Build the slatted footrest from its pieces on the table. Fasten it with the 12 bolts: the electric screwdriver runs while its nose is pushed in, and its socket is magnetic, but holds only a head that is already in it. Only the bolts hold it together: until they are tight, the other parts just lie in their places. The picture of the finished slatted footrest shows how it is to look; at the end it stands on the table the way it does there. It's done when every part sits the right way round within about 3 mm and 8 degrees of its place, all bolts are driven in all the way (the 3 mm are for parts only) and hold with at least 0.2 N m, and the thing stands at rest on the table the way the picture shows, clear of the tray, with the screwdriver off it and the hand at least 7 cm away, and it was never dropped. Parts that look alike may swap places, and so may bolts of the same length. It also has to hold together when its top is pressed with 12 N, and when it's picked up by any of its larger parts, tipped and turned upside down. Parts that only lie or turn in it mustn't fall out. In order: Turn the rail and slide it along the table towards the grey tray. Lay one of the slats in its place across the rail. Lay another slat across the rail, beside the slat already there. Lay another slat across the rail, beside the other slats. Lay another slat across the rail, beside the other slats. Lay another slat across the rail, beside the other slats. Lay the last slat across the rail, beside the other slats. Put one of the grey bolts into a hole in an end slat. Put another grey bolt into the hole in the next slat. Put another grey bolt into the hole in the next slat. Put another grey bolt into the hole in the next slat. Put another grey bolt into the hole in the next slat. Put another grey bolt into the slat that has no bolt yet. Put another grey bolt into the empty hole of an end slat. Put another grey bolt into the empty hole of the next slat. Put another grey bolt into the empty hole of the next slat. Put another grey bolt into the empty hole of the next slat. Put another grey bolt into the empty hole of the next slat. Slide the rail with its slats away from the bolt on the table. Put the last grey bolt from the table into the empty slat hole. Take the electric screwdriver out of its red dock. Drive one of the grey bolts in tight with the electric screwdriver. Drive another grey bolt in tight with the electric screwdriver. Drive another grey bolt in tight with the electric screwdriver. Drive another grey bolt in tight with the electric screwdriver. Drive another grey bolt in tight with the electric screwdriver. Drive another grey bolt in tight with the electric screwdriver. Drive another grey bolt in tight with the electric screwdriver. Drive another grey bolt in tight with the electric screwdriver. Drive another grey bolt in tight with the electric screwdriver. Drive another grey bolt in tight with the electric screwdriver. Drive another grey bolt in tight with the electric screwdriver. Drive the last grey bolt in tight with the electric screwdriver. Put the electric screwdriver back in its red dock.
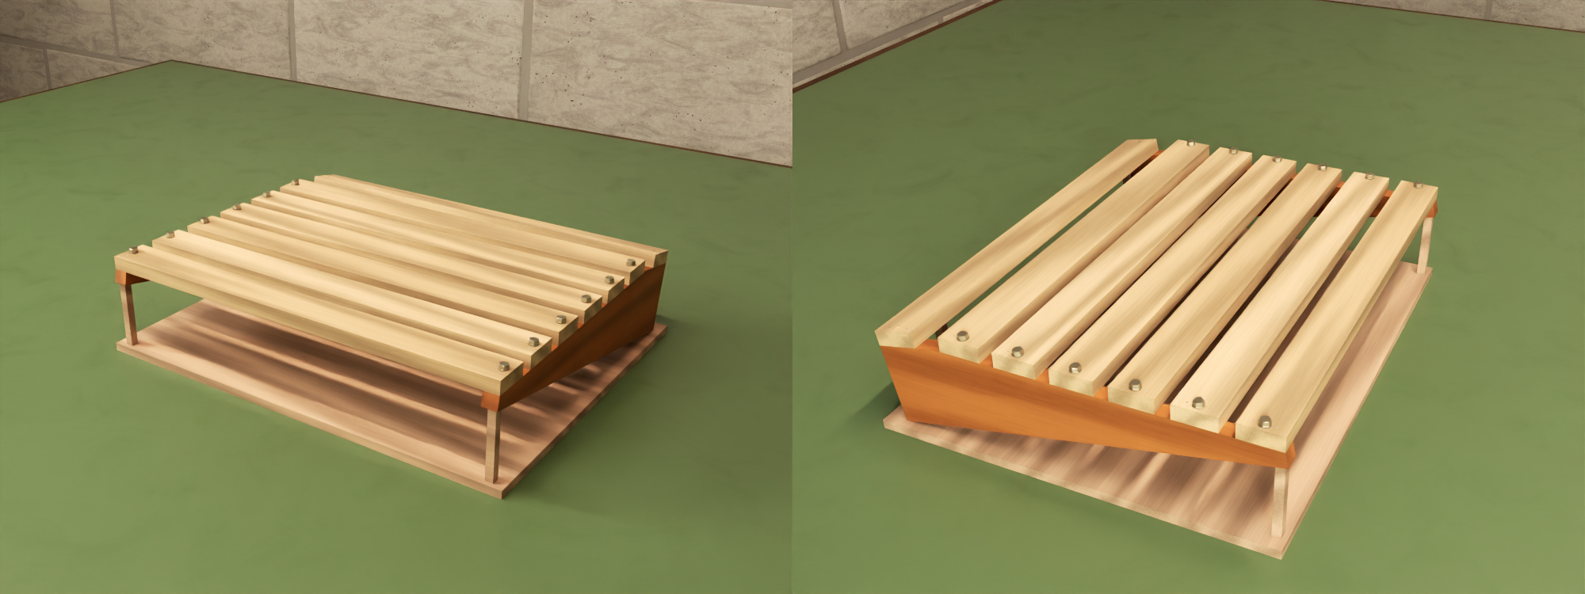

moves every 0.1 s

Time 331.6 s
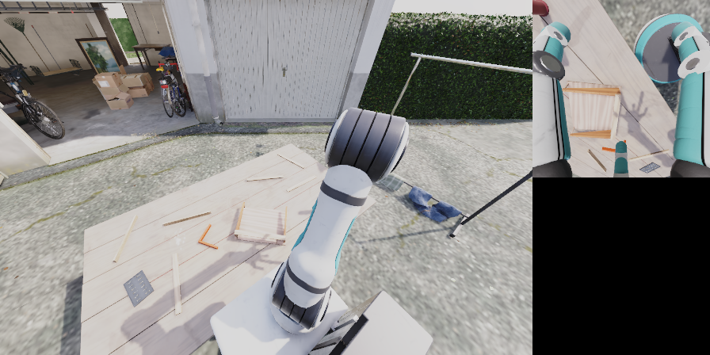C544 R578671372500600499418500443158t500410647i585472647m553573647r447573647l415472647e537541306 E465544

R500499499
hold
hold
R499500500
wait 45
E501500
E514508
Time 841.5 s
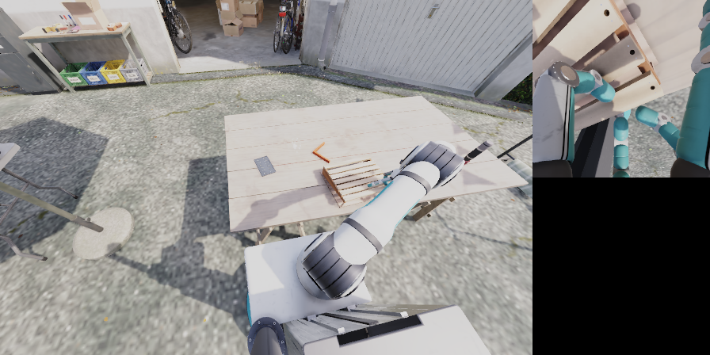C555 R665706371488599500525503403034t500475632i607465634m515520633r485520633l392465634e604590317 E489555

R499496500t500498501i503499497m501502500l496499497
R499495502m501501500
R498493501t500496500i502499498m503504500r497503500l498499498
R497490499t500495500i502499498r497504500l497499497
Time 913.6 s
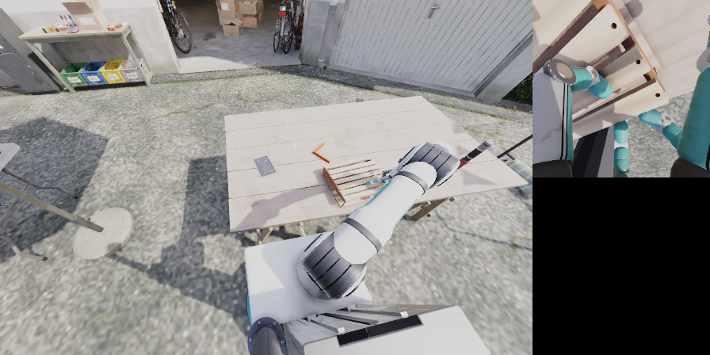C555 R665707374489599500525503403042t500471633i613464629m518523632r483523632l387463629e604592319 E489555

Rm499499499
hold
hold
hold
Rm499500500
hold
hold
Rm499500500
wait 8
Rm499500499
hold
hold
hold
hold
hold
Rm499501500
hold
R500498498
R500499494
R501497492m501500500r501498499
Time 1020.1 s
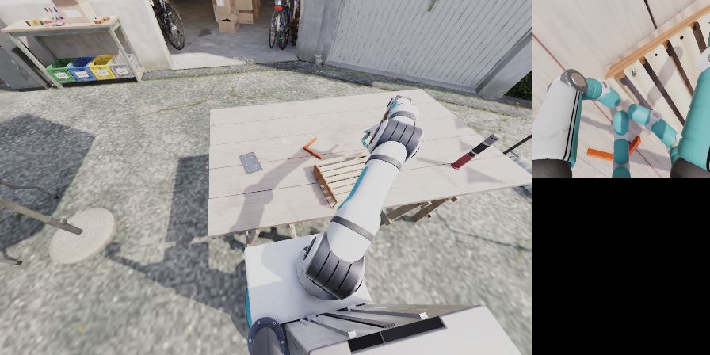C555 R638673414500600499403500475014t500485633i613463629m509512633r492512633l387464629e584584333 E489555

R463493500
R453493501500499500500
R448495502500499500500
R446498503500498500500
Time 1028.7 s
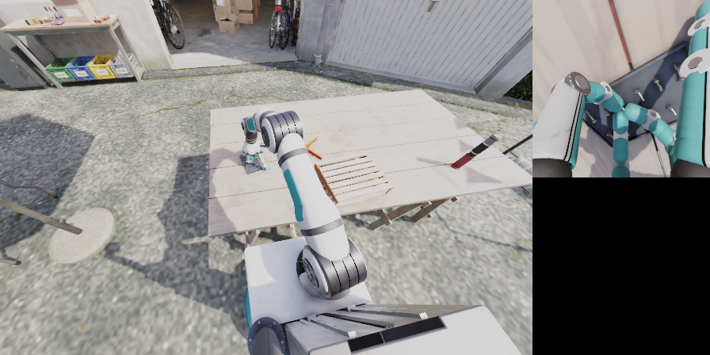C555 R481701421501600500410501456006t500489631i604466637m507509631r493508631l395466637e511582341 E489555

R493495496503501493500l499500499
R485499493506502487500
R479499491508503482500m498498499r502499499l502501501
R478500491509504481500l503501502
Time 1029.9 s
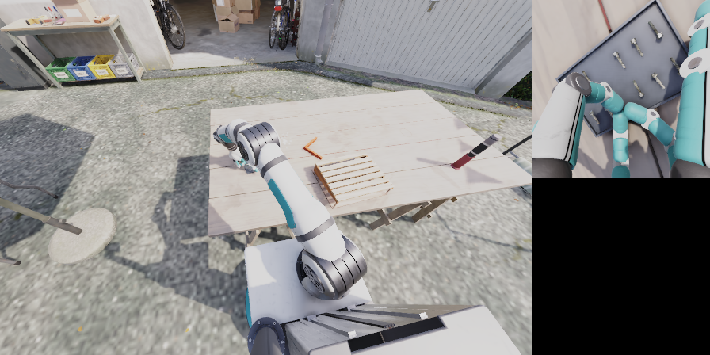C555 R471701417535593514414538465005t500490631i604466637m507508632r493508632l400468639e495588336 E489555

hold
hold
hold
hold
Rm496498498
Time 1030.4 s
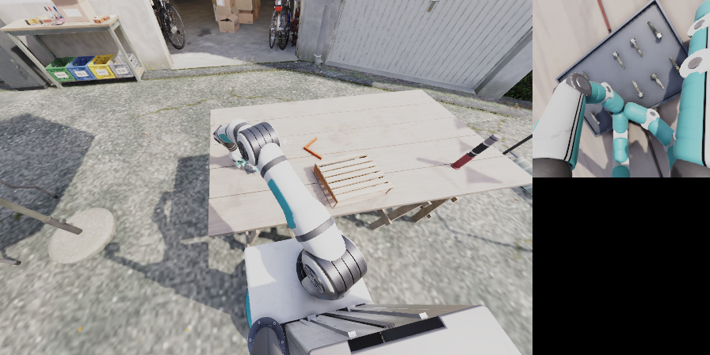C555 R471701417535593514414538465004t500490631i604466637m507508632r493508632l400468639e495588336 E489555

hold
hold
Rr504499498
hold
hold
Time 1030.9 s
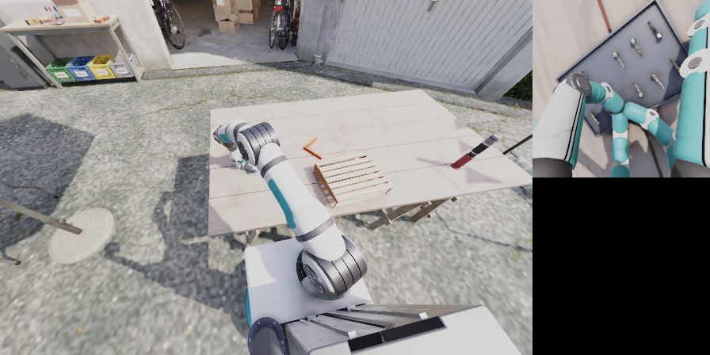C555 R471701417535593514414538465004t500490631i604466637m507508632r493507632l400468639e495588336 E489555

Rt500501500
hold
R500501499l501500501
R500503498i501500499l502500501
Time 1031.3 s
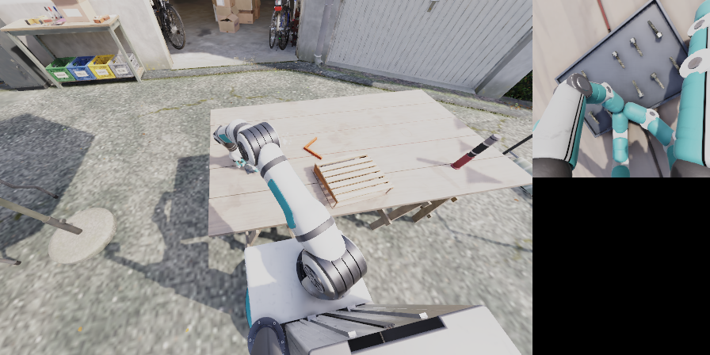C555 R470702417535593514414538465003t500491631i604466637m507507632r493507632l400468639e495588336 E489555

R500503498i500500499l503501502
R501503498i499500500l503501502
R500503497l503501502
R498503497500500499500m496501499r504501499
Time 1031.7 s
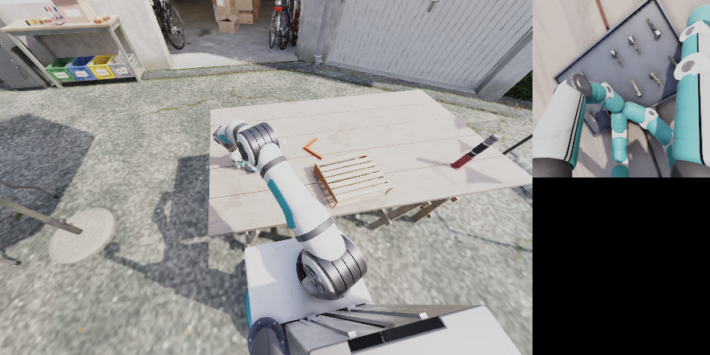C555 R470702417535593514414537465002t500491631i599468641m507506631r493506631l404469642e494588336 E489555

R498501497501500498500i504499497
R498498497501500496500
R497496496502500495500r504502500
R496495497502500496500l499500499
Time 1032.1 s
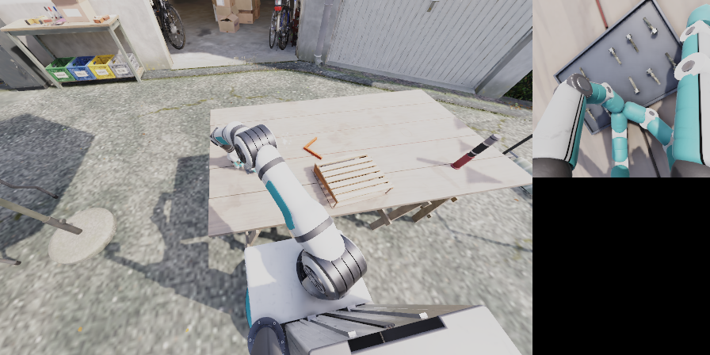C555 R469701416540590516416543466003t500491631i599468641m507507632r493506632l404469642e493590335 E489555

R496495497502500497500i505498496
R496497497501500497500r505501498
R497499497500500500500
R498501498498500504500t500500501
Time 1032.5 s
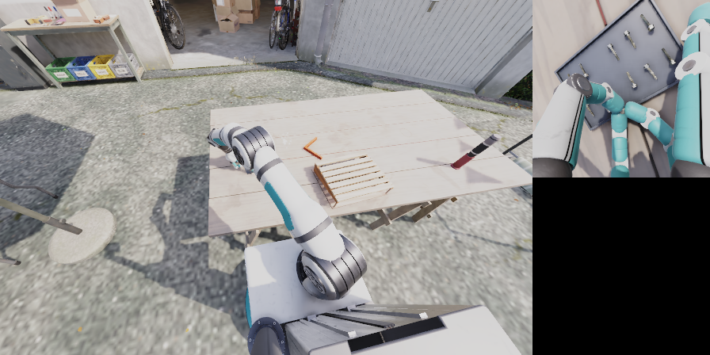C555 R468701416542589516417545467004t500491631i600467640m508508633r492506632l404469641e491590334 E489555

R500502498496500509500
R499502498495500514500m494499497
R500501499494500515500t500501499m498498499r501499500l499500500
R500500499494500514500
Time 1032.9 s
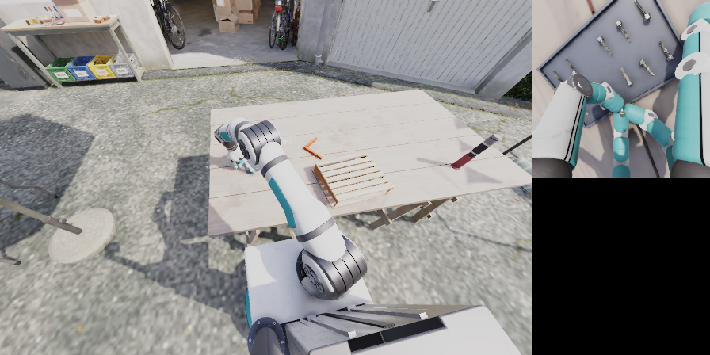C555 R466703415524597509410526464002t500491632i600467640m505508632r495506631l403469641e495587336 E489555

R500501499495500511500m499498499
R500500499497500509500t500501499m499498499
R502498499
R503495500499500502500
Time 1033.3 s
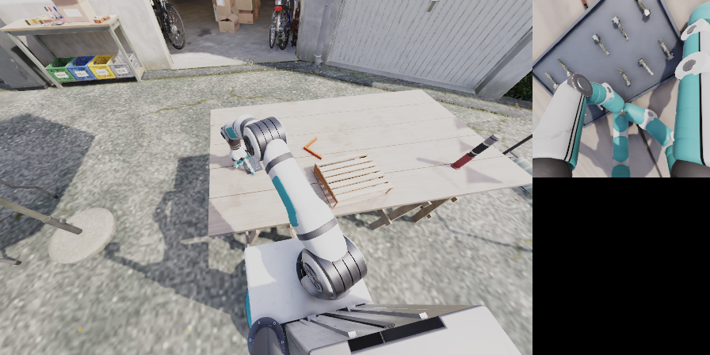C555 R466703415514599505408515463001t500491631i600467640m505507632r495506631l402469641e499585337 E489555

R502491500
R501486500500500501500
R502482499498500506500
R502481500495500512500
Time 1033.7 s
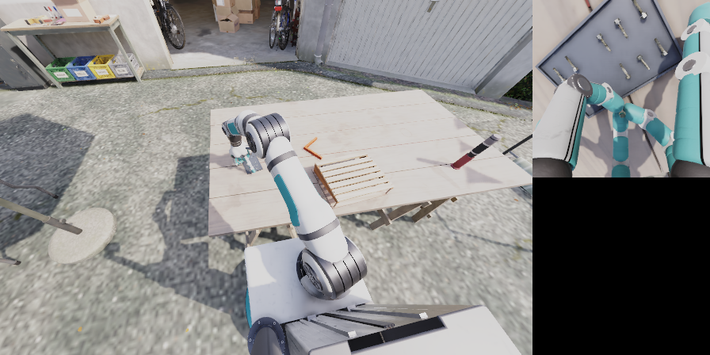C555 R466697415508600503408508463001t500491631i600467640m505507632r495506631l402469641e501581336 E489555

R503486501495500511500t500501500
R501494500
hold
hold
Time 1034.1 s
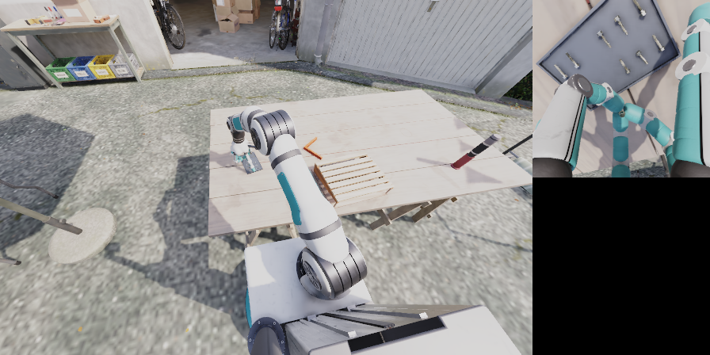C555 R466695415501600499407500462001t500491632i600467640m505507632r495506631l402469641e504579337 E489555

Rm499498498
hold
hold
hold
hold
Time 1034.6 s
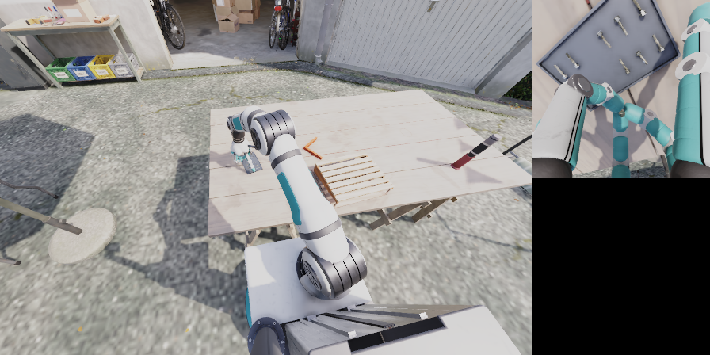C555 R466695415501600499407500462000t500491632i600467640m505507632r495505631l402469641e504579337 E489555

hold
hold
hold
hold
hold
hold
hold
hold
hold
hold
hold
hold
hold
Rt500502499
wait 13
R504495499
R509491499
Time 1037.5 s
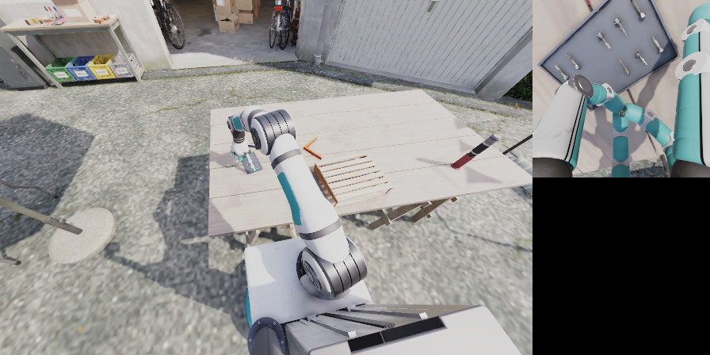C555 R467694415501600499407501462000t500492632i600467640m505507632r495505631l402469641e505579336 E489555

R516484499
R523478498
R530472498500501500500
R536469496
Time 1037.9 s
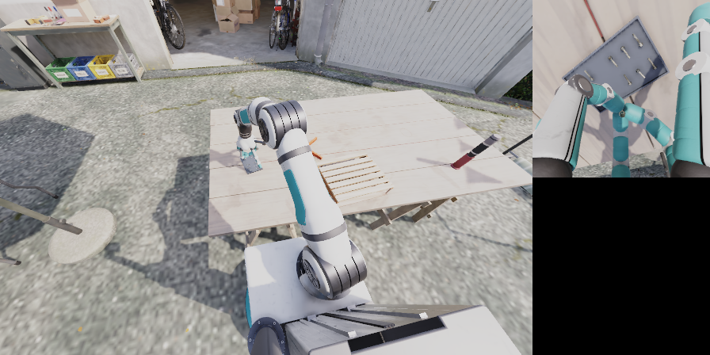C555 R475686414501600500407500463000t500492632i600467640m505507632r495505631l402469641e510571334 E489555

R541469496500501500500
R545471497m498498498
R547476497500501500500
R548482497
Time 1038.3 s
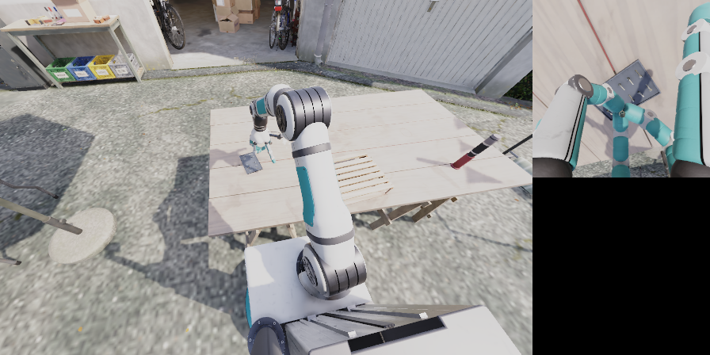C555 R496673413500600500407500464000t500492632i600467640m505507632r495505631l402469641e519560329 E489555

R549488496499501499500
R551492496499501499500
R552495496500501500500
R553498496500501500500
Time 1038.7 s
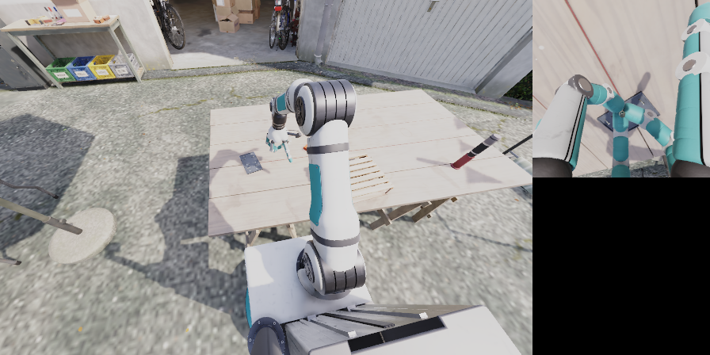C555 R517671411500600500406500465000t500492632i600467640m505507632r495505631l402469641e529554326 E489555

R553499497500502500500
R553500498
R553499497
R553499496500501499500
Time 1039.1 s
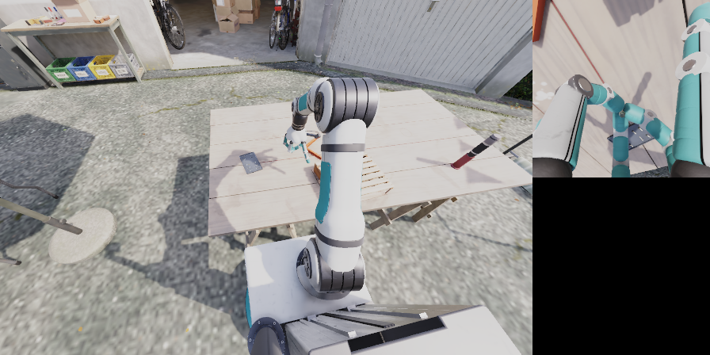C555 R539671410500600499406499467000t500492632i600467640m505507632r495505631l402469641e538553325 E489555

R553498496
R553499495500501499500
R553499495500501500500
R554498495500502500500
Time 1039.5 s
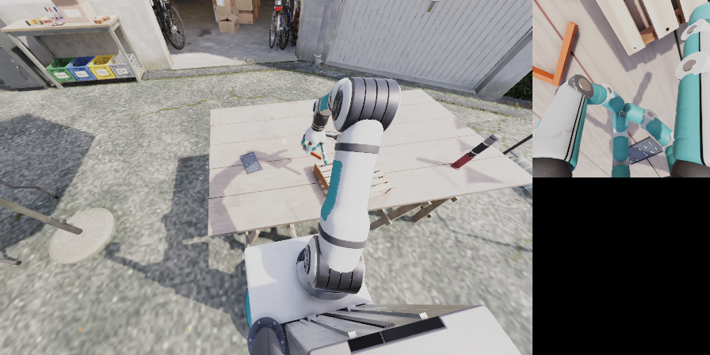C555 R561671408500600499405499469000t500492632i600467640m505507632r495505631l402469641e547552324 E489555

R554497496
R553498496500501499500
R553499496500501499500
R553499496
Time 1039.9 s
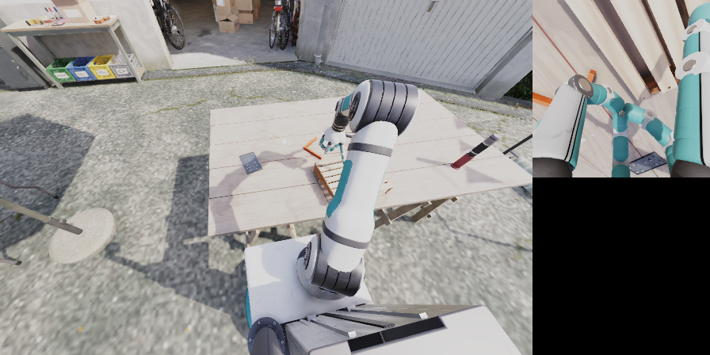C555 R584670406500600499404500470000t500492632i600467640m505507632r495505631l402469641e556554324 E489555

R552499495500501500500
R551500495
R552501495500501499500
R553500495501502499500
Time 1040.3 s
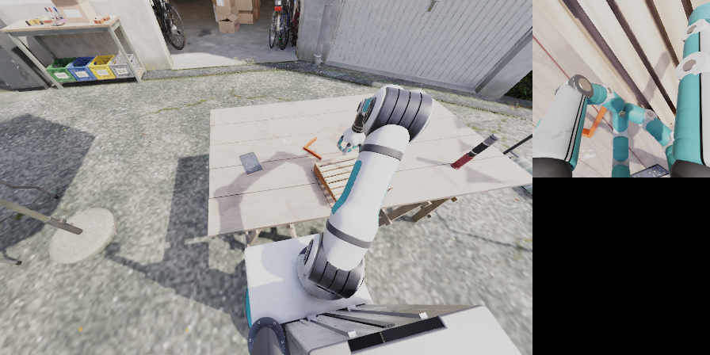C555 R606671405500600499404500472000t500492632i600467640m505507632r495505631l402469641e566558324 E489555

R552501495
R551502497500501500500
R550505499
R549508499500501499500
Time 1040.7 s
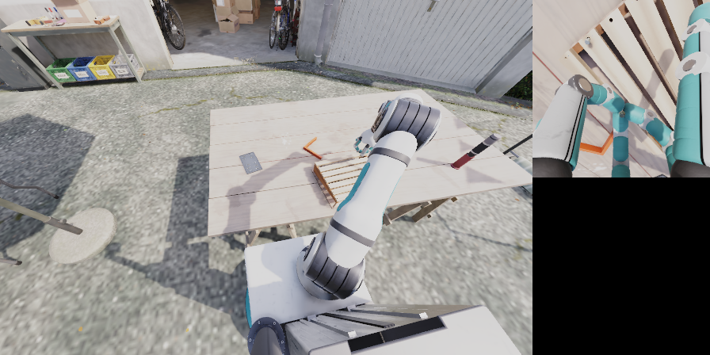C555 R628673404499600499404499473000t500492632i600467640m505507632r495505631l402469641e576566326 E489555

R544510498
R538510498501501499500
R529508498r501499499
R520506497500501500500
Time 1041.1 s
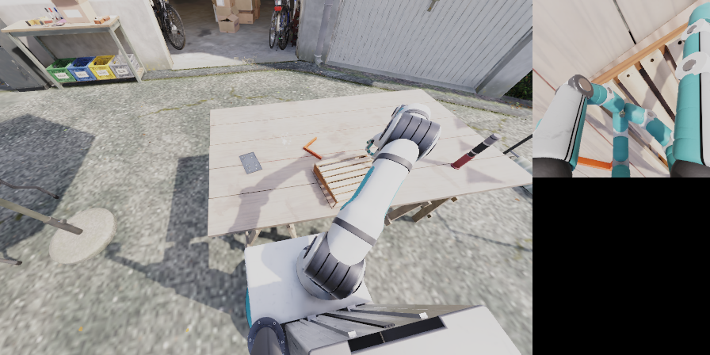C555 R643677403500600499403500475000t500492632i600467640m505507632r495505631l402469641e585576327 E489555

R510503498
hold
hold
R499498499501500499500
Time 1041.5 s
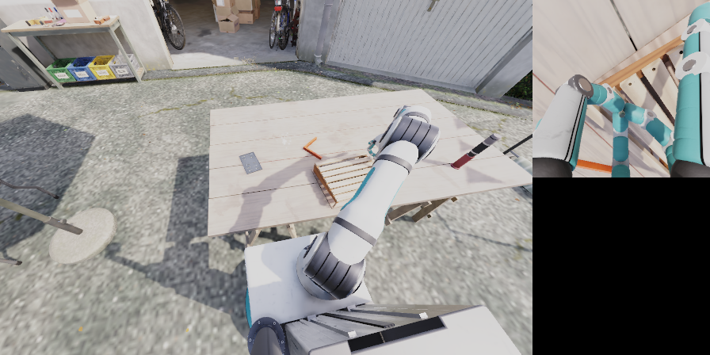C555 R645678403500600499403499475000t500492632i600467640m505507632r495505631l402469641e587578328 E489555

hold
hold
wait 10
R500499499
R500503496
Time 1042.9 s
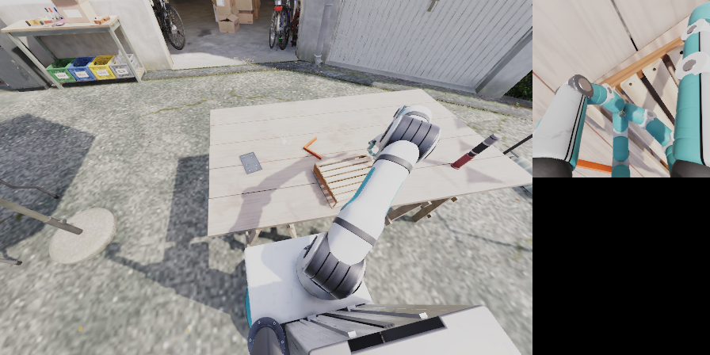C555 R645678403500600500403500475000t500492632i600467640m505507632r495505631l402469641e586578327 E489555

R500507492
R501511490
R501514491500500500500
R500512493
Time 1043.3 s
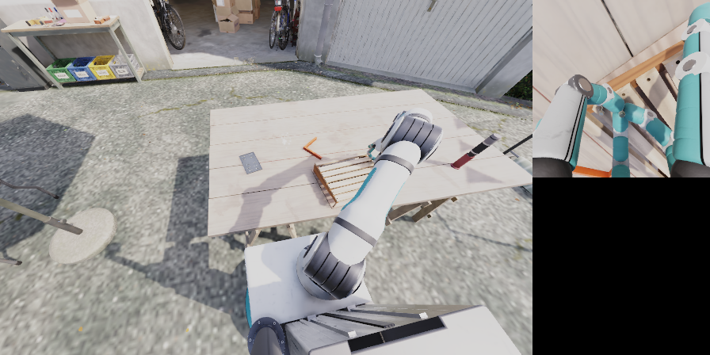C555 R645683400500600500403500475000t500492632i600467640m505507632r495505631l402469641e587578327 E489555

R499508496
hold
hold
hold
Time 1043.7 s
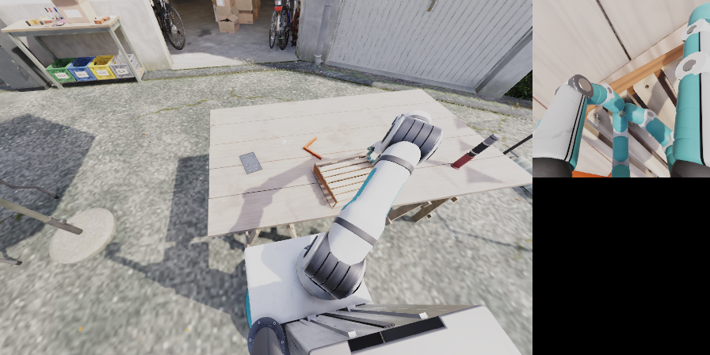C555 R645685399500600500403500475000t500492632i600467640m505507632r495505631l402469641e588578327 E489555

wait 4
R499499499
hold
hold
R499499500
R499500500
R499502500
R500503500
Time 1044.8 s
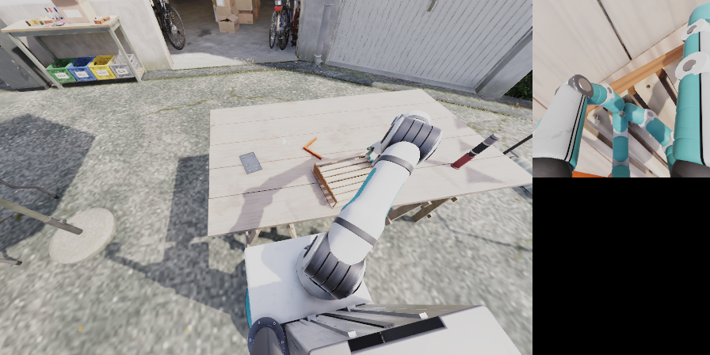C555 R645686399500600500403500475000t500492632i600467640m505507632r495505631l402469641e588579327 E489555

R500502499
Rt500501500
R499500499
Rm498499499
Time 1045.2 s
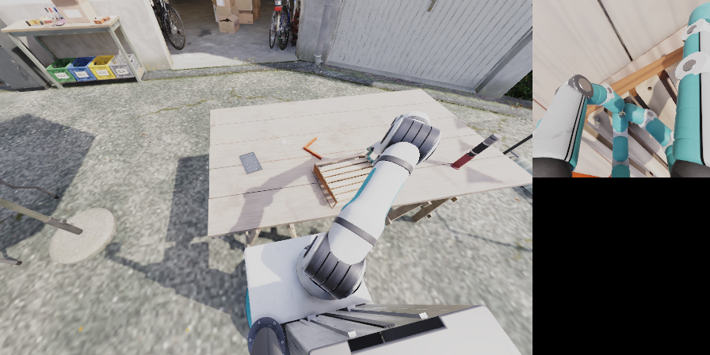C555 R645686399500600500403500475000t500492632i600467640m505507631r495505631l402469641e588580327 E489555

hold
hold
hold
hold
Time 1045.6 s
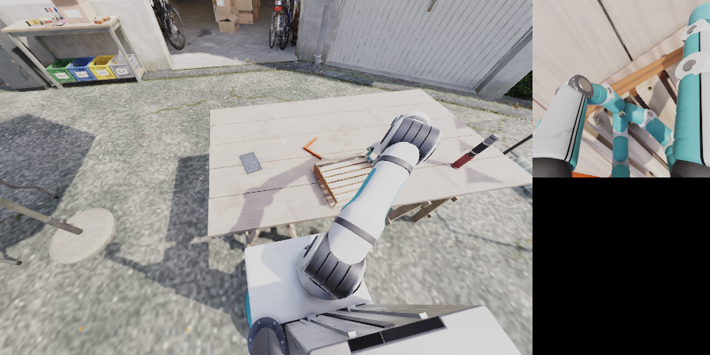C555 R645686400500600500403500475000t500492632i600467640m505507631r495505631l402469641e588580328 E489555

hold
hold
R499501499
hold
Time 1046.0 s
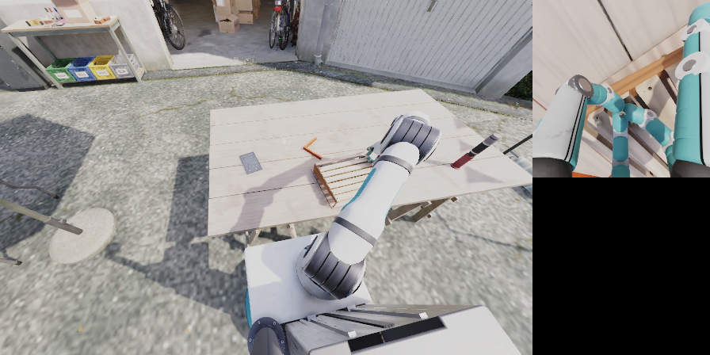C555 R645686400500600500403500475000t500492632i600467640m505507631r495505631l402469641e588580328 E489555

R499502499
hold
hold
hold
hold
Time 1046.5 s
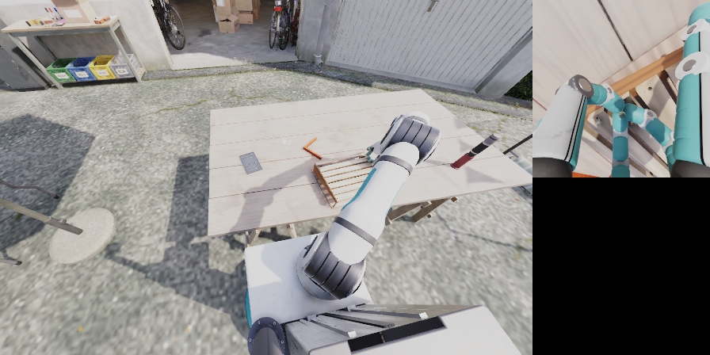C555 R645686400500600500403500475000t500492631i600467640m505507631r495505631l402469641e588580328 E489555

hold
hold
hold
hold
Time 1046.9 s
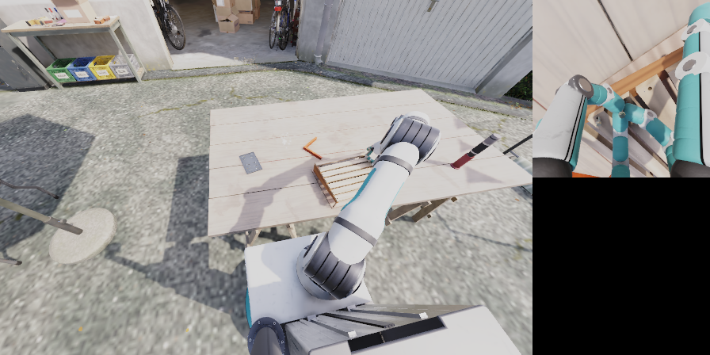C555 R645686400500600500403500475000t500492631i600467640m505507631r495505631l402469641e588580328 E489555

hold
R499499498t500501500m499498500
R499495499
R499493499
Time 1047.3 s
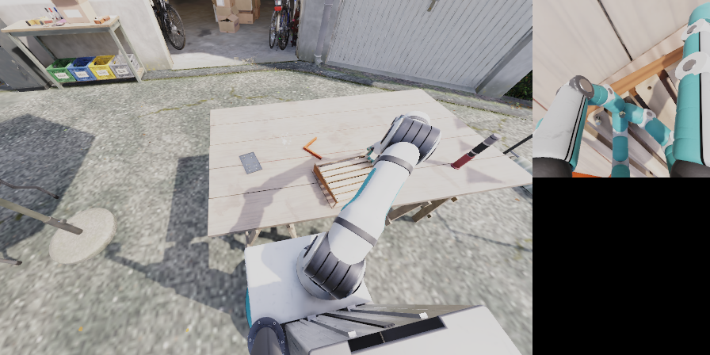C555 R645686399500600500403500475000t500493632i600467640m504506632r495505631l402469641e588579327 E489555

Rt500501499r502500500
hold
hold
hold
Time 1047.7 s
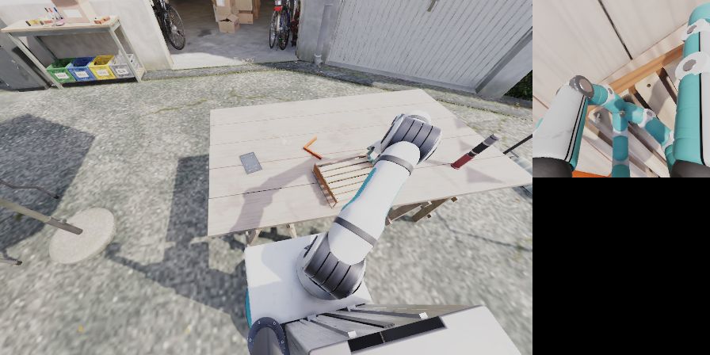C555 R645685399500600500403500475000t500493632i600467640m504506632r495504631l402469641e588579327 E489555

hold
hold
hold
hold
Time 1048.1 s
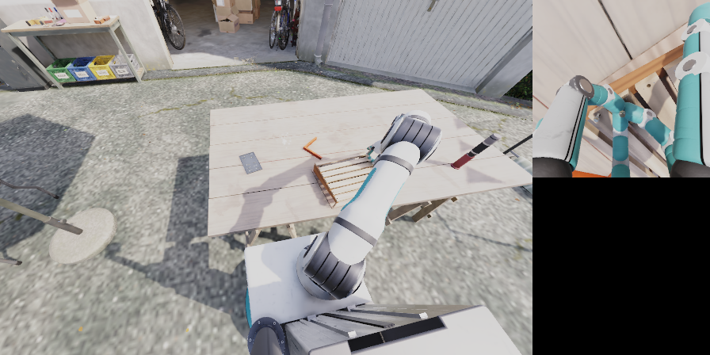C555 R645685399500600500403500475000t500493632i600467640m504506632r495504631l402469641e588579327 E489555

hold
hold
R499499498
R499500498
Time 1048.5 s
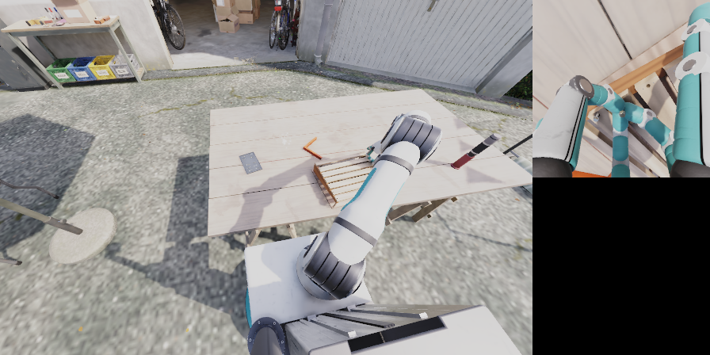C555 R645685399500600500403500475000t500493632i600467640m504506632r495504631l402469641e588579327 E489555

R500501498
R500502499
R500502499
R499501499
